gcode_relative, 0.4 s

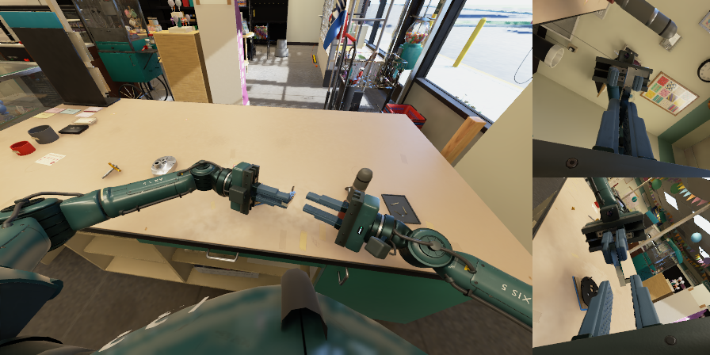R 385 -51 174, 40 91 -5, 31 -9 95, 22. L 381 9 179, -25 -97 0, 31 -8 95, 7. Base. Camera 111 11 503, 72 10 -69, 14 -99 0

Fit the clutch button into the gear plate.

T2 G91 G1 X0.0 Y0.0 Z0.0 A0.0 B0.0 C0.0 S0.0
M100 (base) 24.3 36.8 -0.1
